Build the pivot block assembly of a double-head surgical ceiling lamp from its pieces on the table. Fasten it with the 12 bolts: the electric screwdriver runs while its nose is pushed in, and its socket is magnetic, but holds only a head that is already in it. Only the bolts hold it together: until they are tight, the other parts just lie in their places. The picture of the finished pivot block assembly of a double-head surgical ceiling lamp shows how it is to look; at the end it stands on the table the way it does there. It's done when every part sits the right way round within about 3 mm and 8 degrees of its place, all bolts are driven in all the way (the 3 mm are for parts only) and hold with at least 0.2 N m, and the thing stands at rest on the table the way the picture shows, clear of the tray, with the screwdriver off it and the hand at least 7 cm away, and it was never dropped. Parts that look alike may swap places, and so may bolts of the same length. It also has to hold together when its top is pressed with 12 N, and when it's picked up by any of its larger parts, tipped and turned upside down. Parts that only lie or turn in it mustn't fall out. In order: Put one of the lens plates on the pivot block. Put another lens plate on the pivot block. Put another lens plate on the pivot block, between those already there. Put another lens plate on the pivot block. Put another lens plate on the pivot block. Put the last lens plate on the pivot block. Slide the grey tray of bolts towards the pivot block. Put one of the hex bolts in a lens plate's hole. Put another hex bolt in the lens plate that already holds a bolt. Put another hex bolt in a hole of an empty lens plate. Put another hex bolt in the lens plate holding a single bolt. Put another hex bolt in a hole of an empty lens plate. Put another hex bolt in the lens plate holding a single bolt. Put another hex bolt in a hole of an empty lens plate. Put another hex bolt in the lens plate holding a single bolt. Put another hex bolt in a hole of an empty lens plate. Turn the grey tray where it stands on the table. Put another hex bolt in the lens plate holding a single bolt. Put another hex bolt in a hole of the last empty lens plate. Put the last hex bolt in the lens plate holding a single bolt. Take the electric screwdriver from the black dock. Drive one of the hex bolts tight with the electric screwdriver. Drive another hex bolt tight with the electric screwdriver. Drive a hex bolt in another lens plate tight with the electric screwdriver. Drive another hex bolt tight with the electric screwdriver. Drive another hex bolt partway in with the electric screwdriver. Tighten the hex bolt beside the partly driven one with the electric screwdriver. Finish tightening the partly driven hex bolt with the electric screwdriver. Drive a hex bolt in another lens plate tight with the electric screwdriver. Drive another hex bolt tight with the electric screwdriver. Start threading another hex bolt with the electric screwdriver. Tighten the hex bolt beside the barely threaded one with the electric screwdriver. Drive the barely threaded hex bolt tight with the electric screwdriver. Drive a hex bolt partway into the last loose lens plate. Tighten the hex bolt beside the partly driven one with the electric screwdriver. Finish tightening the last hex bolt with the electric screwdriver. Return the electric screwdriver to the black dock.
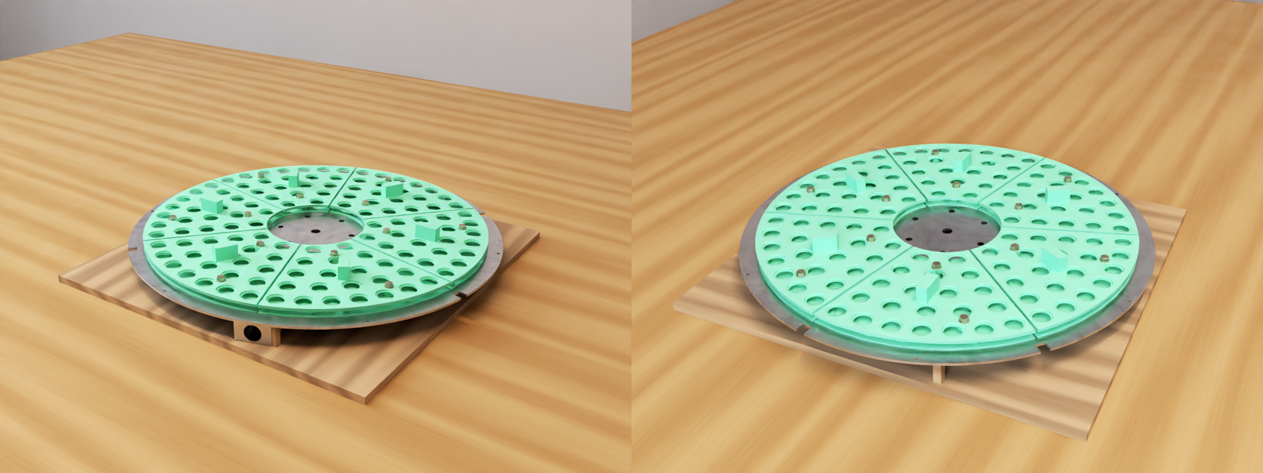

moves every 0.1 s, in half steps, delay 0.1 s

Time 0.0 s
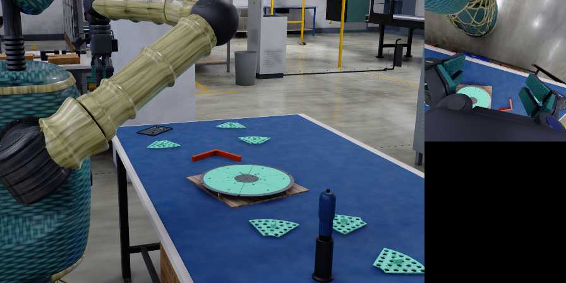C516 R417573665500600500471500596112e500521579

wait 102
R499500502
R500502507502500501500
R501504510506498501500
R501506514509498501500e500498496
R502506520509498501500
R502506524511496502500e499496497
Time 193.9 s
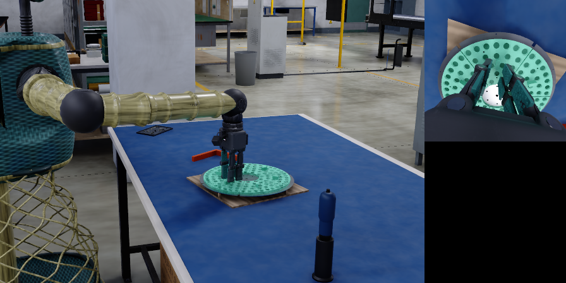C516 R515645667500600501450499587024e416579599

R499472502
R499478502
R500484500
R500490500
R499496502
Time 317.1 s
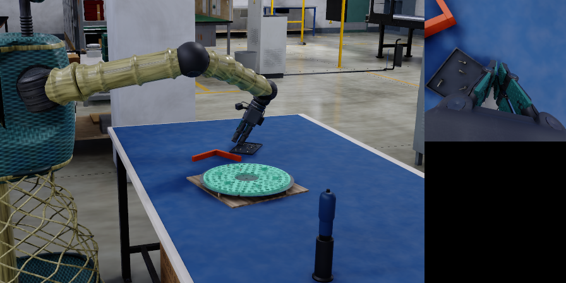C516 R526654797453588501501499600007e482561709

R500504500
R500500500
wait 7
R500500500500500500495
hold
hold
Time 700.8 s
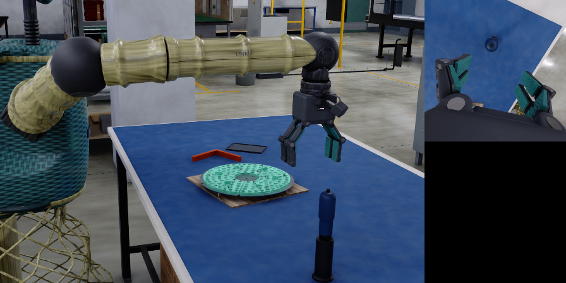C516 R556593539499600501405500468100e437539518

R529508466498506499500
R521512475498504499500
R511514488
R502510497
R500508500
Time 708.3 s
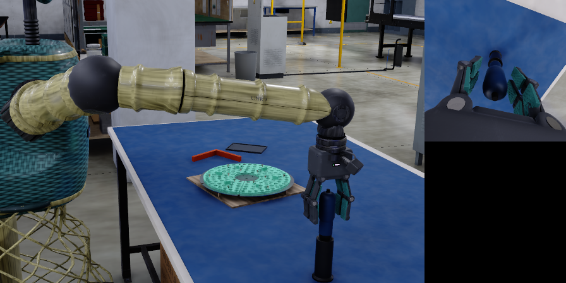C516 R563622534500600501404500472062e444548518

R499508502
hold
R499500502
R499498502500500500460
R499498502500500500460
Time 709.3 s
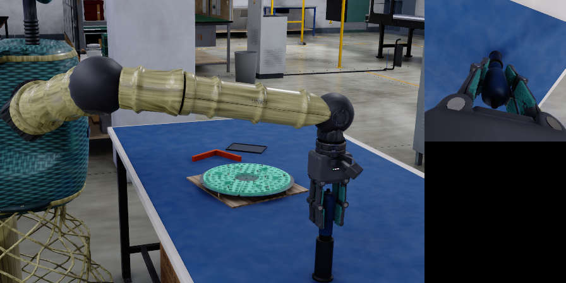C516 R563623534500600500404500472034e444548519

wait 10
R499498502
R499496502
R499492502
R499486502
R499474502
R498464503
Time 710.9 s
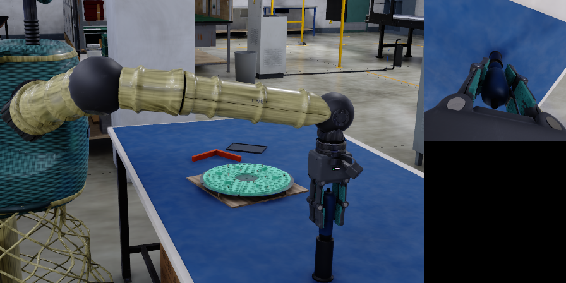C516 R563622533500600501404500472034e444548519

R498454503e497492501
R500446504
R500438504
R500434504
R499436502
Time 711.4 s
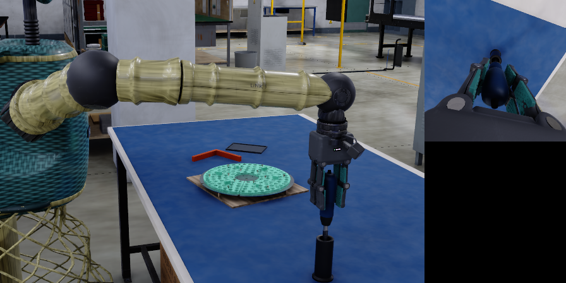C516 R563609534500600501404500472034e443543520

R499440502
R499448502e500488504
R500460500
R499474497
hold
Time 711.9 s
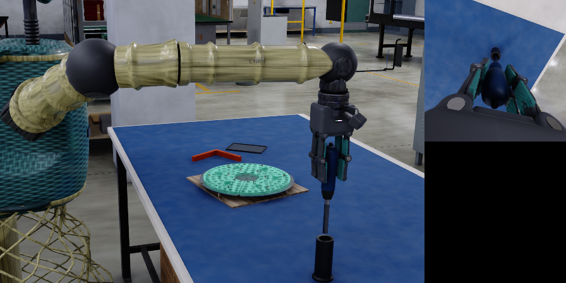C516 R563596534500600500404500472034e443540521

hold
hold
hold
hold
hold
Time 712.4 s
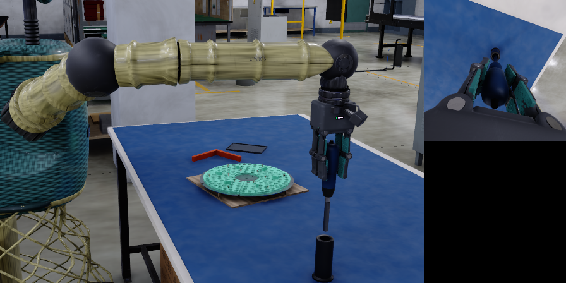C516 R563596533500600500404500472034e443540521

R499496502
hold
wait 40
R499496506
R496496514
R493496524
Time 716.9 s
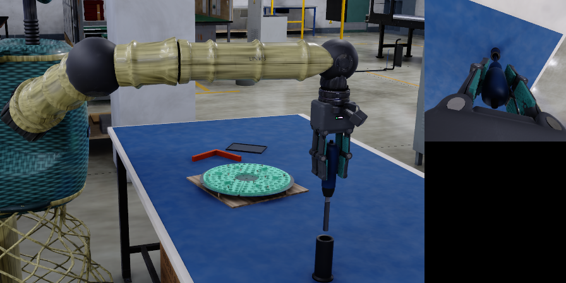C516 R563596534500600500404500472034e443539521

R490496538
R486498552
R483500569e497496501
R481500581
R480500595
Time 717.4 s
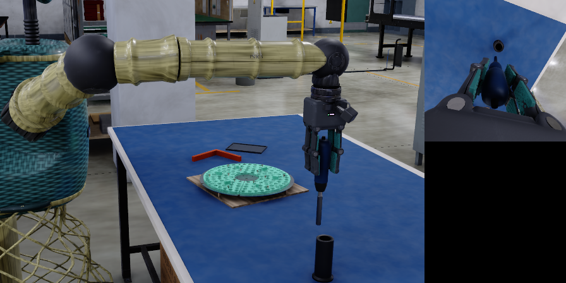C516 R559596547500600500404500472034e442538521

R479500604
R478502605e511486513
R477504604
R477502604
R477500604e518482524
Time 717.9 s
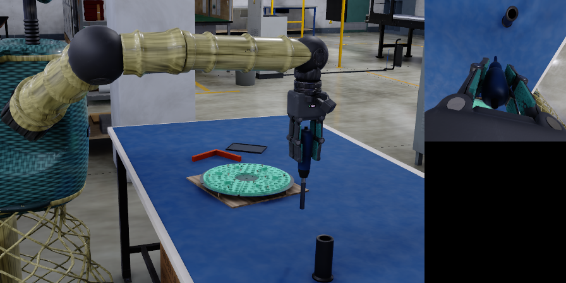C516 R554598574500600500404500472034e444532526

R477502604
R477504604
R477504604e525478533
R477502604
R478502603
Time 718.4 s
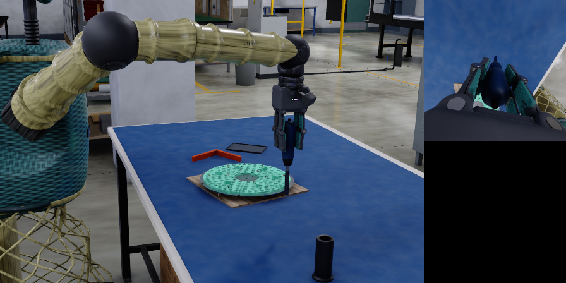C516 R548599602500600500404500472034e451526535

R478502603e528478544
R477502604
R478504605
R478502605e533478554
R478504603
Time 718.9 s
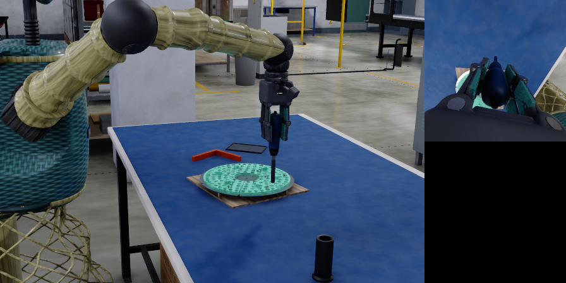C516 R542601630500600500404500472034e459519548

R481504597
R482504591e531484555
R483506578
R487510562
R489512547
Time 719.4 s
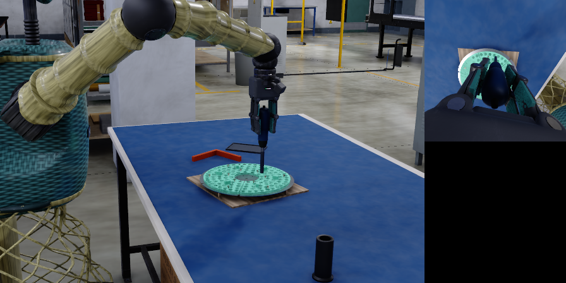C516 R537603654500600500404500472034e466515562

R493512533
R496512519
R498512508
R499510502e505510499
R499506502
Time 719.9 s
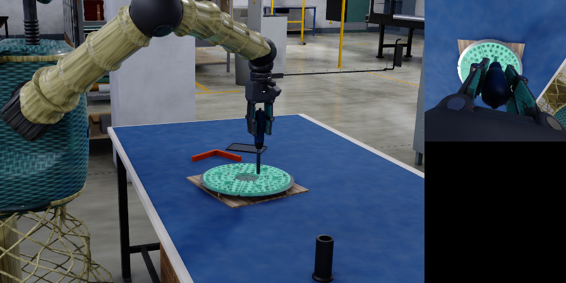C516 R535607660500600500404500472034e469515566

R499502502
hold
R500498500
R500498500
hold
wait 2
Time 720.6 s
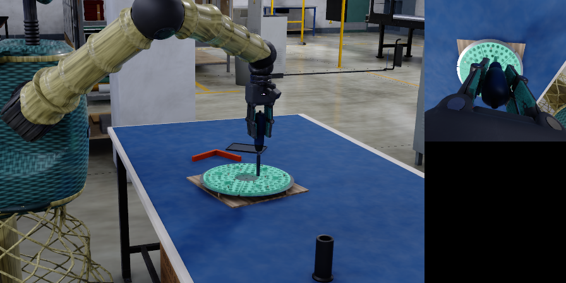C516 R535608660500600500404500472034e469516566

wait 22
R497500501
R497504501
R498508499
R500508500
R499508502
R496508502
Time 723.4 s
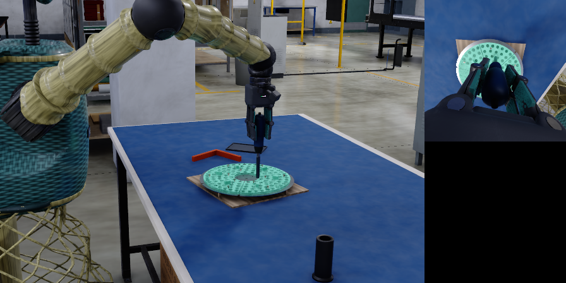C516 R535610660500600500404500472034e470517566

R497510501501500498500
R497508501
R497506501
R499504502
R500502500
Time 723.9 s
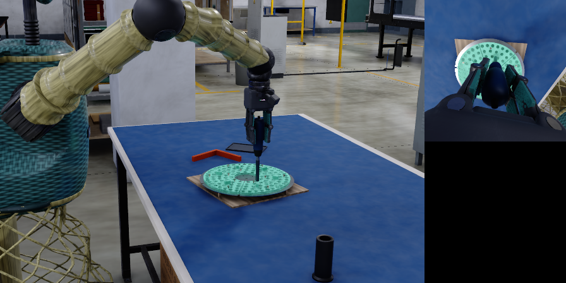C516 R535613660500600501404501472034e470517566

R500502500
hold
R499500502
R499500502
R499502502
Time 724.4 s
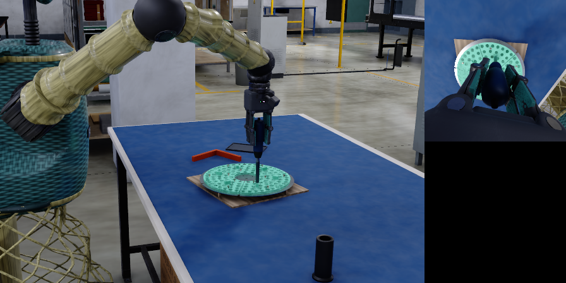C516 R535614660500600501404501472034e470517566

R500502500
hold
R499498502
R499498502
hold
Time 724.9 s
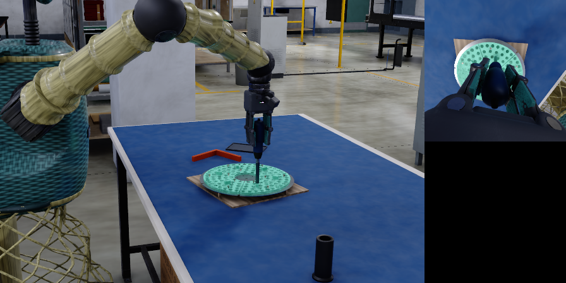C516 R535614660500600501404501472034e470517566

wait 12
R500496500
hold
R498494499
R500490500
R503486499
R507484500
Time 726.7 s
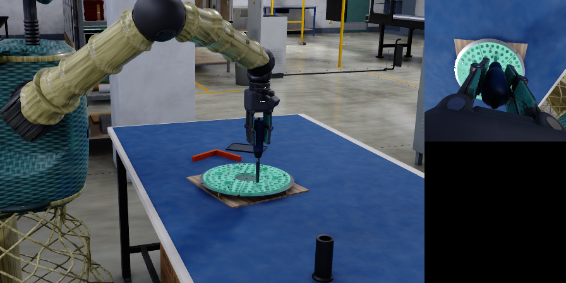C516 R535613660500600501404501472034e470517566

R512484500
R515486497
R518488497
R518492497
R517498498
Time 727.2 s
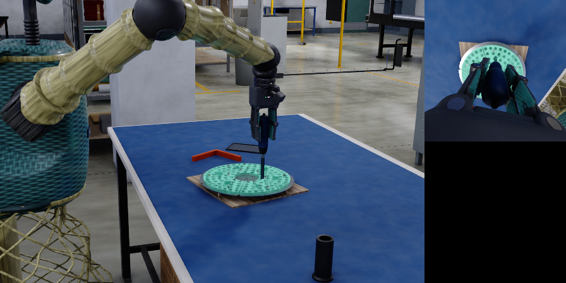C516 R539610659500600501404501472034e470517566

R517502498
R513504498
R505506499
R502506501
R499506502
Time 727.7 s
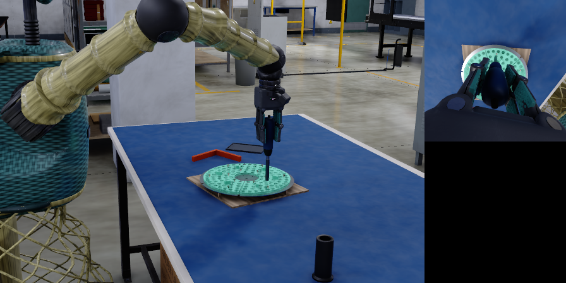C516 R542612658500600501404501472034e472518567

R499504502
R500502500
hold
hold
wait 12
R497498498
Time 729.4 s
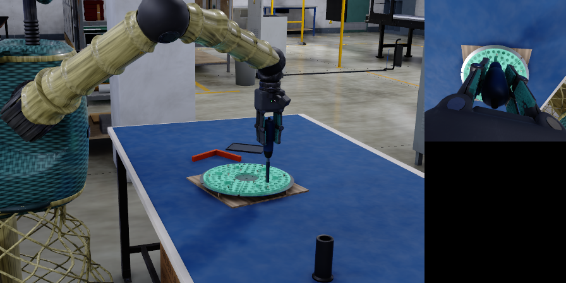C516 R542613658500600501404501472034e472518568

R494500494504500498500
R493502489507500495500
R493502484508500493500e485512461
R492502482507500492500
R493504484507500492500
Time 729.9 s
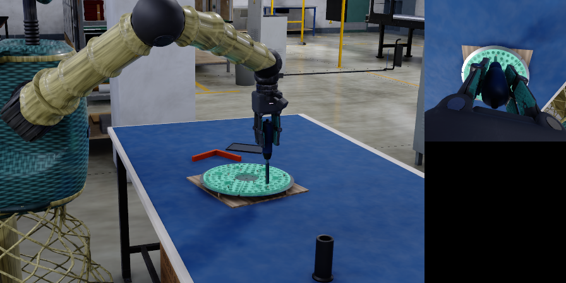C516 R541614655505600506404507472034e469520560

R494502487506500494500
R494504494
R498504499
R500502500
R498502499
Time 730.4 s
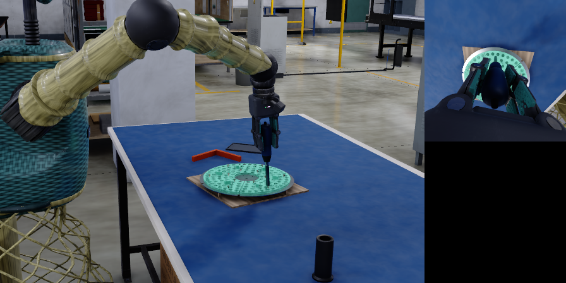C516 R540615653508599509404510472034e467521557

hold
hold
R497500501
R499500502499500502500
R504500505497500505500
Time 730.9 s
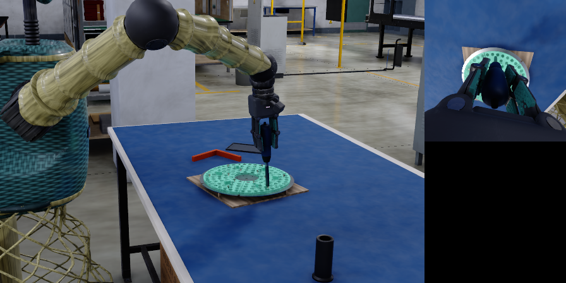C516 R540615653508599508404510472034e467521557

R508500509494500506500
R510498510493500508500
R510498510493500508500
R510498510494500506500
R508498509495500504500
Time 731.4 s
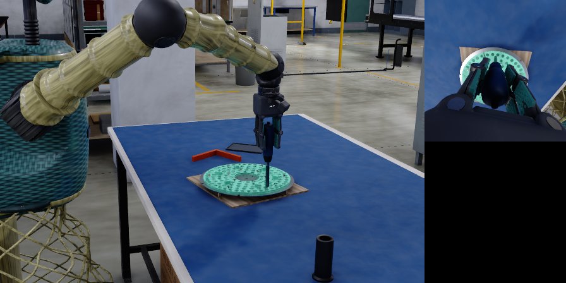C516 R542616655501600503404501472034e471520564

hold
hold
hold
hold
hold
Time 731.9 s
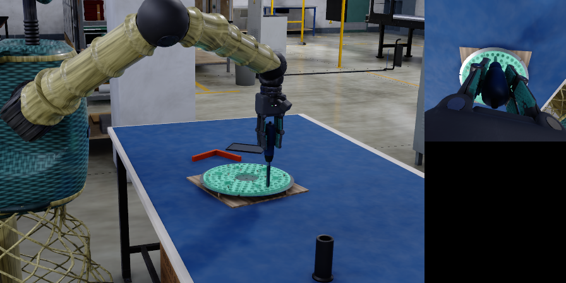C516 R543616656500600502404501472034e472520565

hold
hold
hold
hold
hold
hold
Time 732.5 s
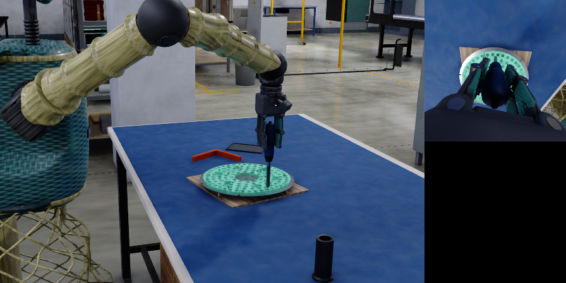C516 R543616656500600502404501472034e472520565

hold
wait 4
R500500500
hold
R501500498
hold
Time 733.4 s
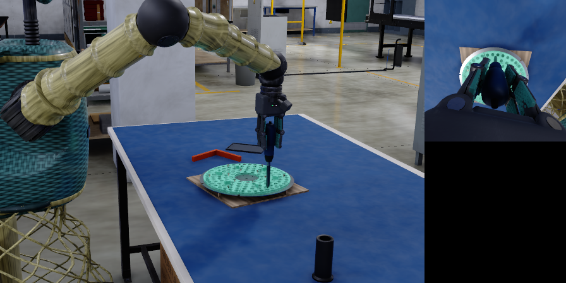C516 R543616656500600502404500472034e472520565

R501502498
hold
hold
R500502500
R500506500
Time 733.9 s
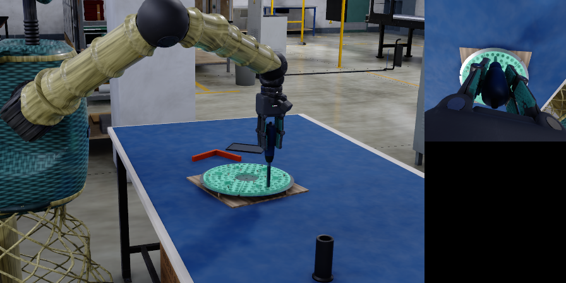C516 R543616656500600502404500472034e472520565

R499506502
hold
hold
R500504500
hold
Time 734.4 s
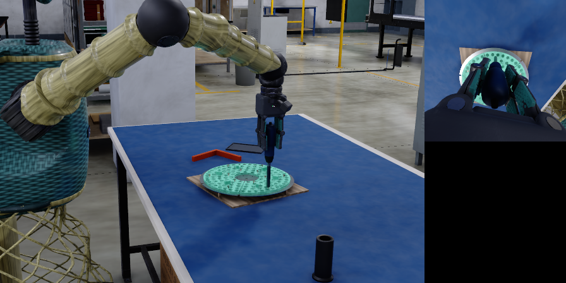C516 R543616656500600502404501472034e472520565

hold
hold
R500506500
hold
hold
hold
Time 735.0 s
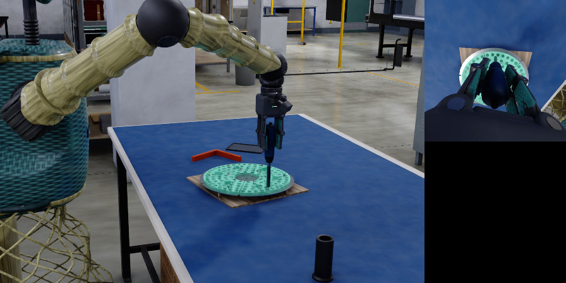C516 R543616656500600502404500472034e472520565

hold
hold
hold
R499506502
hold
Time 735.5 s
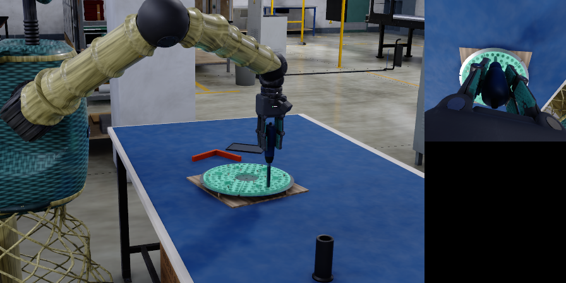C516 R543616656500600502404501472034e472520565

hold
hold
hold
R500506500
hold
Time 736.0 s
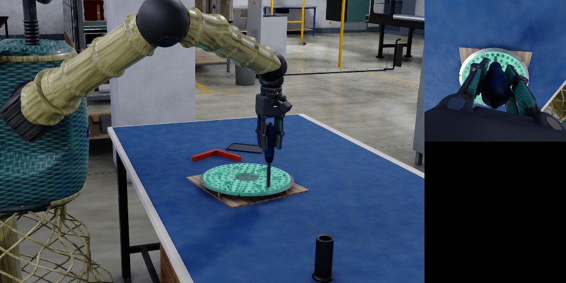C516 R543616656500600502404501472034e472520566

hold
hold
hold
hold
hold
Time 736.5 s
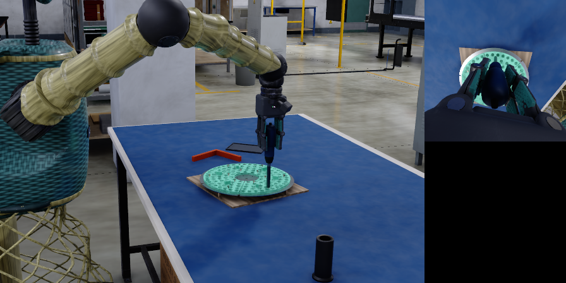C516 R543617656500600502404501472034e472520566

hold
hold
hold
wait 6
R498506499
hold
